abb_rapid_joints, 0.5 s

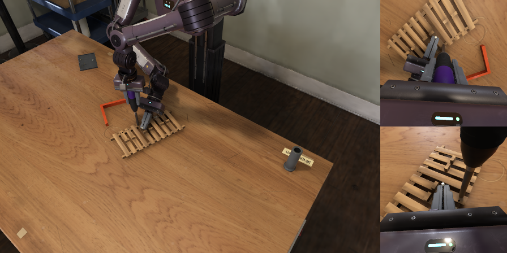R joints 30 16 -98 88 49 -52 -137, 455 66 30, 80 20 -57, 24 -97 0, 2. L joints 105 12 -120 95 -62 12 23, 459 31 165, 1 1 -100, 51 -86 0, 31. Torso joints 767. Base. Camera 994 727 964, -53 -40 -75, -61 79 1
T_ROB_R: MoveAbsJ [30.2,16.4,-97.9,88.2,48.7,-51.8,-137.0], vmax, fine, tool0;
T_ROB_R: g_MoveTo 1.6;
T_ROB_L: MoveAbsJ [105.1,11.8,-120.3,95.4,-62.2,11.8,23.2], vmax, fine, tool0;
T_ROB_L: g_MoveTo 31.0;
Set_torso [766.8];
Set_base [0.0,0.0,0.0];

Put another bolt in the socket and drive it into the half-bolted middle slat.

T_ROB_R: MoveAbsJ [29.7,16.2,-97.6,87.1,47.4,-51.5,-136.1], vmax, fine, tool0;
T_ROB_R: g_MoveTo 0.0;
T_ROB_L: MoveAbsJ [105.3,12.0,-120.7,95.6,-61.4,12.0,23.2], vmax, fine, tool0;
T_ROB_L: g_MoveTo 0.0;
Set_torso [770.6];
